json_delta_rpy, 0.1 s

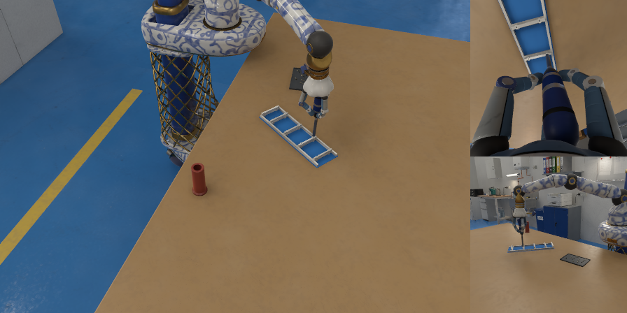R 548 -438 138, 9 3 -100, 98 20 9, 18, tips 0 -16 144, 21 13 146, -8 5 145. Base. Camera 670 -1578 1056, -24 67 -71, 95 33 -1

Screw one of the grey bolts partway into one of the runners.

{"arm": {"position": {"x": 0.9, "y": 0.1, "z": -0.5}, "grip": 0.02}}
